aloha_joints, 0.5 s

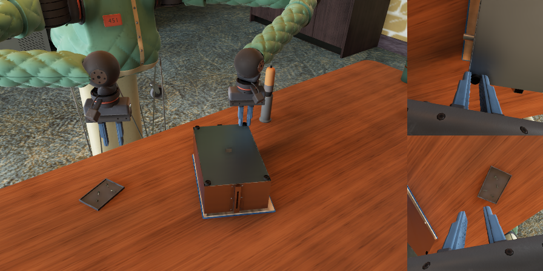R joints 94 60 -95 121 -90 87 91, 660 -276 209, -1 1 -100, -50 -87 0, 28. L joints 92 46 -102 115 87 -80 39, 692 159 132, 0 1 -100, -50 -86 0, 15. Torso joints 636. Camera 1476 -539 791, -68 46 -57, 56 83 0
[1.606, 0.800, -1.773, 2.005, 1.510, -1.401, 0.683, 0.14, 1.637, 1.049, -1.654, 2.108, -1.567, 1.525, 1.582, 0.26, 0.636]

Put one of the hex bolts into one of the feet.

[1.609, 0.801, -1.770, 2.007, 1.514, -1.406, 0.683, 0.26, 1.623, 1.071, -1.651, 2.131, -1.597, 1.484, 1.539, 0.26, 0.636]
